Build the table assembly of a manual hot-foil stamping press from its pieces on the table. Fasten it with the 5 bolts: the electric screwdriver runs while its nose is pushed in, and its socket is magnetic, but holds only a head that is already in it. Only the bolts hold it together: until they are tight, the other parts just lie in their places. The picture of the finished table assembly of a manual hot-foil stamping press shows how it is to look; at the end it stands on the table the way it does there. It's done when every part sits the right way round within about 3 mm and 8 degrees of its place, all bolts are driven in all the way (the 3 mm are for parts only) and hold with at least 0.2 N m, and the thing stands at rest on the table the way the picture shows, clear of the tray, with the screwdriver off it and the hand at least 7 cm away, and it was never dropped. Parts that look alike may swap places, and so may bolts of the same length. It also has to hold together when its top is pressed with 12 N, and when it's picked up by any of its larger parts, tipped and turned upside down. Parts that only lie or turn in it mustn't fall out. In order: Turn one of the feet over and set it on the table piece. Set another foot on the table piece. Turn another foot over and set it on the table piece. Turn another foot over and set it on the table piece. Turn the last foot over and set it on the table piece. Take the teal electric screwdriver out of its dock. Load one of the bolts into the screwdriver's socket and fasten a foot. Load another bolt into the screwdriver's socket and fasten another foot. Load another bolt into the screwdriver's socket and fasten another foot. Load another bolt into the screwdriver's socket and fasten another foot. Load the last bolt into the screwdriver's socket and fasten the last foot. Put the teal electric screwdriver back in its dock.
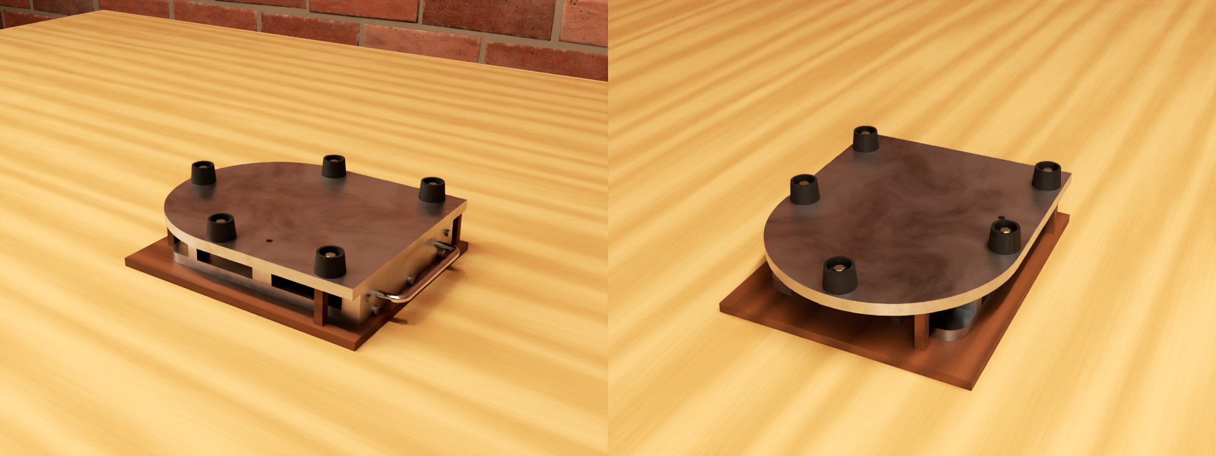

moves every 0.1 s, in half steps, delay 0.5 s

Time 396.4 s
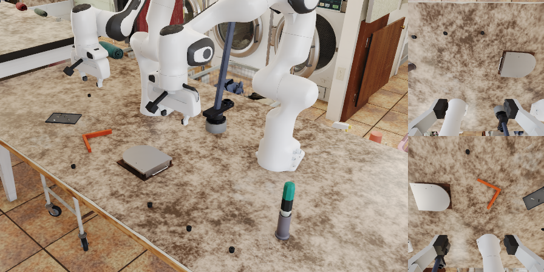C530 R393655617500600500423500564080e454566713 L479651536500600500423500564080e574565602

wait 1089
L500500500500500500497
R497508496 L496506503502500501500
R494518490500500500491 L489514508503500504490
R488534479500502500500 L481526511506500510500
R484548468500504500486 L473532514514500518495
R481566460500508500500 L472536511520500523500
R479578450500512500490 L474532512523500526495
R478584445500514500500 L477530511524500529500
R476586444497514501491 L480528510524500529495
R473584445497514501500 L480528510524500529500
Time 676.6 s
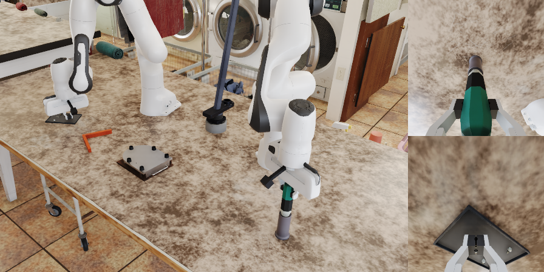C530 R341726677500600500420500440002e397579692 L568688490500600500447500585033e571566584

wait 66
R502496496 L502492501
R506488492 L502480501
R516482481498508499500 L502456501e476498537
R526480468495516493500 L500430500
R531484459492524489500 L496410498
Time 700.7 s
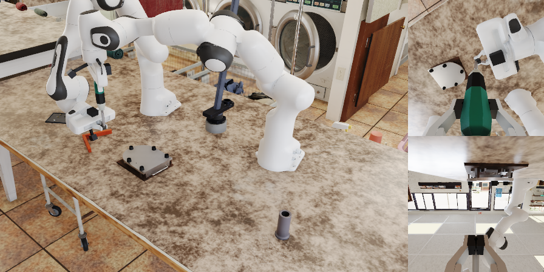C530 R402701609576515437564500577002e395585681 L401657608500600501450500587033e516597576

hold
hold
L500498500
hold
hold
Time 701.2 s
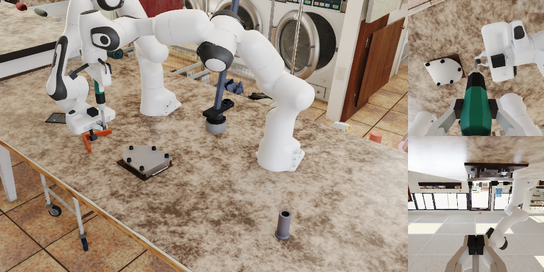C530 R402701609576515437564500577001e395585681 L401657608500600501447499585033e516597575

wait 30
R500500500500500500521
hold
hold
hold
hold
hold
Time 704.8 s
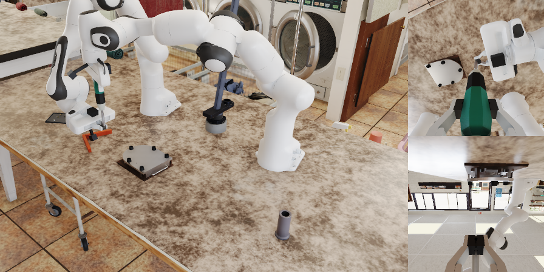C530 R402701609576515437564500577001e395585681 L401657608500600501447500585033e516597575

hold
hold
hold
hold
R496500503 L505496498
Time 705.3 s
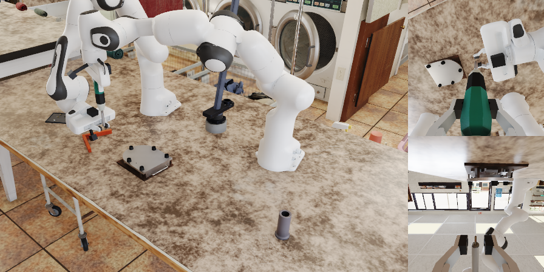C530 R402701609576515437564500577022e395585681 L401657608500600500447500585033e516597575

R489498508 L514496493
R474498521502502501503 L533498487
R459502540507502503500 L555508482
R446506556515502505500 L576518481
R444508562524502509495 L588530482500500500500e572446479
R446510561532504513494 L590538483
R453514557536506513500 L580544485
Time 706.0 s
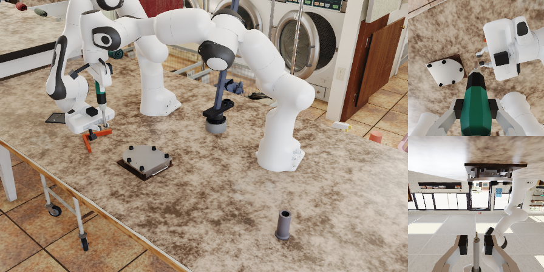C530 R399700611576515437564500577022e395584682 L404657607500600500447500585033e519594574

R457516553536508513500 L559544488
R460514552535508515500 L530538492
R457512553534508516500 L510526498
R457514553534510516500 L502512501
R456514554534510516497
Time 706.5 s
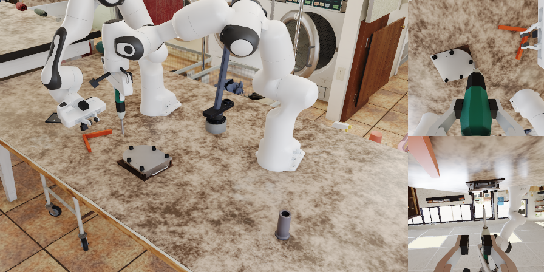C530 R385703626572536440567488573019e398580688 L425666603499600500447499585033e537581570

R454514554534512516507
R454512554534512516500
R456514554533514518500
R457514553531514519500
R455516552531514519500
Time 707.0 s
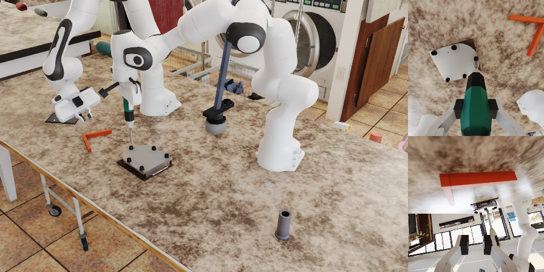C530 R374707641560562449576476560019e404575692 L430672602500600500447500585033e538581569

R454516554531516519500
R453512553530518521503
R453512551530518521500
R453514551527516522500
R454516554527518522495
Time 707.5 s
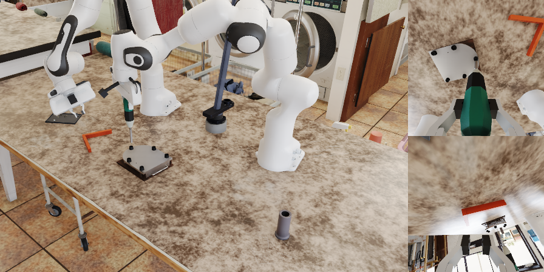C530 R362710655544582464587473542016e408573695 L429672602500600500447500585033e538580569

R454514554526518524500
R455514552526518524500
R454516554524520525500
R452522559520518523500
R449532560516512517500
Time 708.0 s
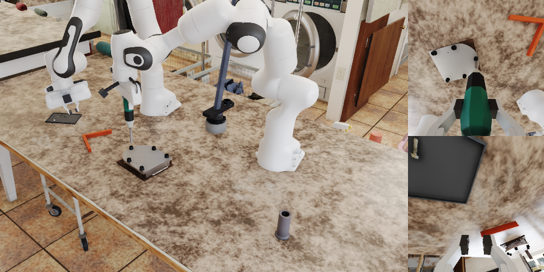C530 R349714670522596481596481520019e408573695 L429672602500600500447500585033e538580569

R459538549510506511500
R478534527
R494522508501502503500
R500512500
R500504500
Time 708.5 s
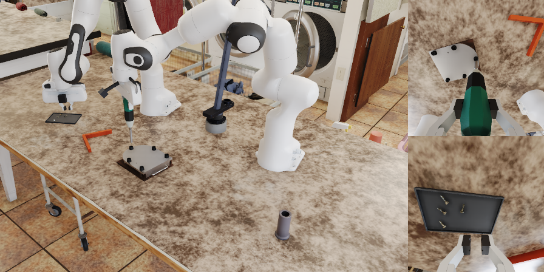C530 R338718683503600497600497503014e404575693 L429672602499600500447500585033e538580569

hold
hold
hold
hold
hold
